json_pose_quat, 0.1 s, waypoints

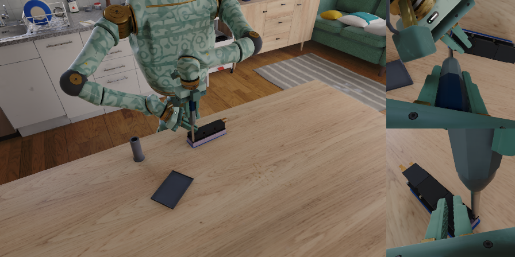R 368 -78 839, 42 71 -57, 86 -51 0, 10. L 396 -97 947, -1 0 -100, -7 100 0, 29. Base. Camera 1135 -427 1517, -71 32 -63, 45 89 -5
{"right": {"position": [0.368, -0.078, 0.839], "rotation": [0.228, -0.770, -0.440, -0.401], "gripper": 0.010}, "left": {"position": [0.396, -0.097, 0.947], "rotation": [0.003, 0.037, -0.999, 0.001], "gripper": 0.029}, "base": [0.000, 0.000, 0.000]}

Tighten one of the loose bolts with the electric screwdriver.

{"right": {"position": [0.368, -0.079, 0.839]}, "left": {"position": [0.396, -0.096, 0.947], "rotation": [0.003, 0.040, -0.999, 0.001], "gripper": 0.000}}
